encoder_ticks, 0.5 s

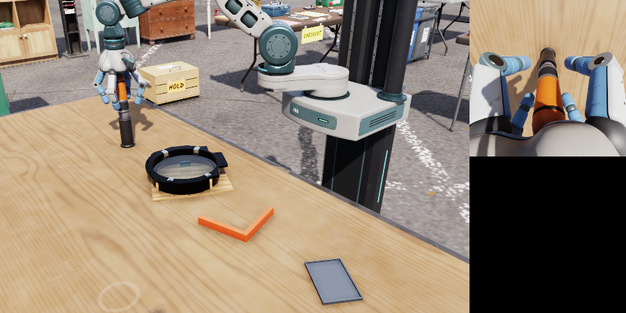R joints 27 13 42 72 0 66 5, 573 -385 917, 0 0 -100, 70 -71 -1, 80, tips 0 -49 157, 49 0 157, 0 49 157, -49 0 158. Torso joints 582. Base. Camera 1115 815 1354, -57 -69 -45, -77 64 0
2359,2199,2528,2869,2046,2795,2105,80,0,-49,157,49,0,157,0,49,157,-49,0,158,582,0,0,2048

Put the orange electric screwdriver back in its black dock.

2367,2183,2492,2788,2045,2913,2114,80,0,-49,158,49,0,158,0,49,158,-49,0,158,582,0,0,2048
